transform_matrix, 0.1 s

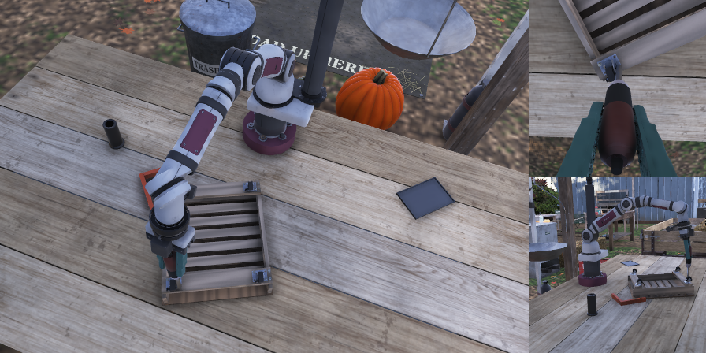R 571 -27 199, 19 -1 -98, 7 100 0, 30. Camera 806 200 986, -54 -13 -83, -33 94 7
matrix: -0.980 0.066 0.186 0.571 0.065 0.998 -0.012 -0.027 -0.187 0.000 -0.982 0.199; gripper: 0.030

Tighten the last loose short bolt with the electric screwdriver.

matrix: -0.981 0.067 0.182 0.571 0.065 0.998 -0.013 -0.027 -0.183 -0.001 -0.983 0.206; gripper: 0.000
